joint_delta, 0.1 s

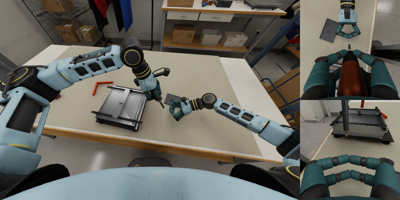R joints 33 60 -60 102 124 -49 6, 409 -110 76, 0 87 -50, 100 0 -1, 0, tips 19 -7 104, 19 5 102, -19 6 103, -19 -5 103. L joints 84 28 -78 108 95 -79 78, 405 -30 238, -4 -38 -93, -100 1 4, 12, tips 18 14 130, 19 -14 130, -19 -5 130, -19 4 129. Torso joints 678. Base. Head 0 55. Camera 126 -1 607, 57 0 -82, 0 -100 0

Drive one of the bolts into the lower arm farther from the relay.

R591533446571329480690506t500495505i500507507m500506506r500493506 L534533504546522433524488t498472484i510540469m500539466r500462467 B500500500
